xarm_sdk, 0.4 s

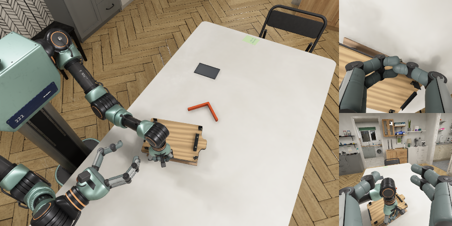R 632 -5 507, 20 98 -1, 98 -20 -1, 56, tips 0 -37 146, 12 36 147, -12 36 147. L 616 145 131, -1 -1 -100, -74 -68 1, 0, tips 0 4 128, 12 -2 129, -12 -3 129. Base. Camera 895 -140 1088, -33 45 -83, 85 53 -5
right.set_servo_cartesian([631.6, -4.6, 507.2, -120.6, -89.0, 19.1])
right.set_gripper_position(377)
right.move_thumb(0.0, -37.3, 145.8)
right.move_index(11.5, 35.8, 146.7)
right.move_middle(-11.5, 35.6, 146.7)
left.set_servo_cartesian([616.3, 144.8, 130.6, 179.5, 0.0, -47.4])
left.set_gripper_position(0)
left.move_thumb(0.0, 4.3, 128.1)
left.move_index(11.5, -1.6, 129.3)
left.move_middle(-11.5, -2.8, 129.3)
base.move(0.0, 0.0, 0.0)

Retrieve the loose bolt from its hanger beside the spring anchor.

right.set_servo_cartesian([632.5, -4.7, 506.9, -121.8, -89.0, 20.4])
right.set_gripper_position(380)
right.move_thumb(0.0, -37.6, 145.9)
right.move_middle(-11.5, 35.9, 146.7)
left.set_servo_cartesian([616.9, 145.1, 130.5, 179.6, 0.3, -47.4])
left.set_gripper_position(1)
left.move_thumb(0.0, 2.4, 126.5)
left.move_index(11.5, -0.5, 128.3)
left.move_middle(-11.5, -1.1, 128.0)
base.move(-18.5, -85.9, 0.0)
